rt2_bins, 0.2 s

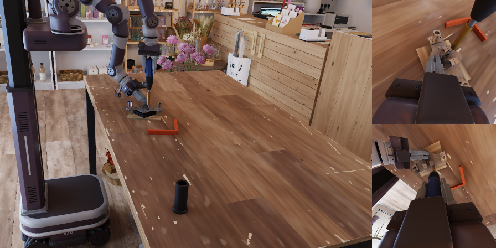R 408 -189 990, 1 2 -100, 87 -49 0, 34. L 409 -127 812, 55 -61 -57, -74 -67 0, 4. Base. Camera -26 -1707 1426, 35 84 -40, 93 -36 7

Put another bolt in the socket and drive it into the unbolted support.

0 128 129 127 128 128 128 190 128 128 128 128 128 128 236 128 128 128
